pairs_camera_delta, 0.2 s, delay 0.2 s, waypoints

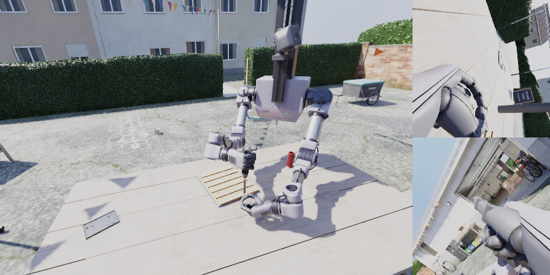R 231 69 795, 99 -12 4, 8 35 -93, 0, tips 65 95 80, 21 35 64, 5 32 59, -11 30 56, -27 40 69. L 171 285 886, -64 -37 68, 69 -67 29, 0, tips 16 -41 107, 21 -52 109, 5 -44 67, -12 -42 59, -27 -39 54. Base. Camera 734, -5 -91 -41

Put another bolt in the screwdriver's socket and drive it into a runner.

R: position x=-1 y=+0 z=-1 rotation rx=+0.0 ry=+0.3 rz=+1.0 thumb thumb_x=-1 thumb_y=+1 thumb_z=+0 index index_x=+0 index_y=+3 index_z=-3 middle middle_x=+0 middle_y=+4 middle_z=-2 ring ring_x=+0 ring_y=+2 ring_z=-3 little little_x=+0 little_y=+0 little_z=-1 | L: position x=-1 y=+0 z=-1 rotation rx=+0.0 ry=+0.0 rz=+0.1 thumb thumb_x=+1 thumb_y=-2 thumb_z=-1 index index_x=+0 index_y=+4 index_z=-2 middle middle_x=+0 middle_y=+0 middle_z=+0 ring ring_x=+0 ring_y=+0 ring_z=+0 little little_x=+0 little_y=+0 little_z=+0 | base forward=-1 left=+0 turn_left=+0.6
